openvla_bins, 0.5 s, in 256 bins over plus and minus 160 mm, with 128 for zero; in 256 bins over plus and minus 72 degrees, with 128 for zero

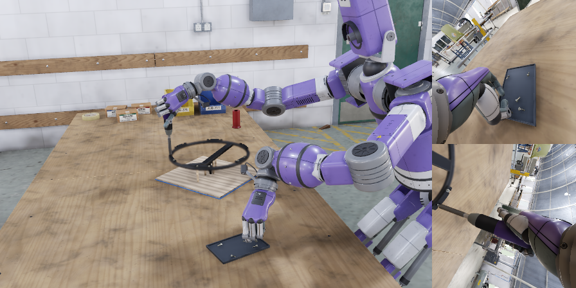R -226 -113 1539, -88 34 32, -19 37 -91, 0, tips 66 96 79, 21 40 86, 5 32 75, -11 25 58. L 102 262 1161, 4 95 32, 44 -30 85, 4, tips 18 -33 106, 18 -60 108, 6 -44 74, -10 -41 66. Base. Camera 646, -4 -95 -32

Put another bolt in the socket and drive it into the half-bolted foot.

129 127 130 128 128 128 0 128 128 128 128 128 128 128 128 128 128 128 128 128 128 128 128 128 128 11 128 128 128 128 128 128 128 128 128 128 128 128 128 128 128
